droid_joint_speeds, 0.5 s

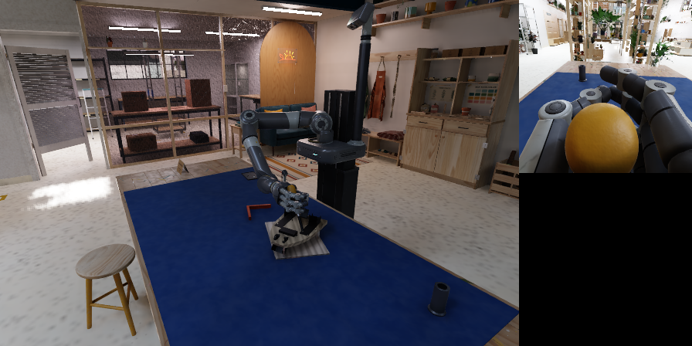R joints 36 84 49 117 55 47 -96, 463 369 193, 1 100 2, 100 -1 0, 0, tips 0 -4 174, 30 1 176, 0 13 181, -30 1 176. Torso joints 804. Base. Camera 1134 1188 690, -47 -82 -33, -86 50 -2

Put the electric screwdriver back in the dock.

[-0.02, 0.04, 0.02, -0.02, 0.00, 0.01, -0.02, 1.00, 0.000, -0.004, 0.001, 0.000, 0.003, 0.002, 0.000, 0.002, 0.001, 0.000, 0.002, 0.002, 0.000, 0.000, 0.000, 0.000]
